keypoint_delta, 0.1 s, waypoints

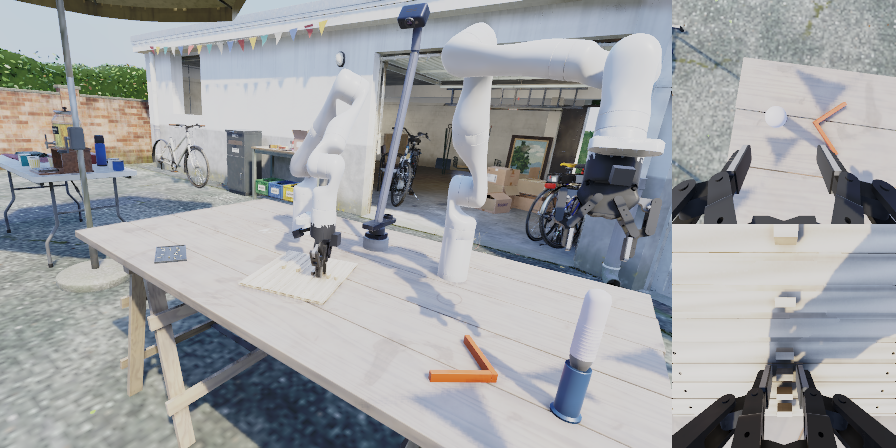R -20 429 1007, 0 100 0, 35 0 94, 27. L 441 169 556, -16 94 -30, -87 0 49, 71. Camera 466, 2 27 96, 100 -6 0

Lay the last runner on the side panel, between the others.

R501500502497500493500501501 L500499500500501500500501500
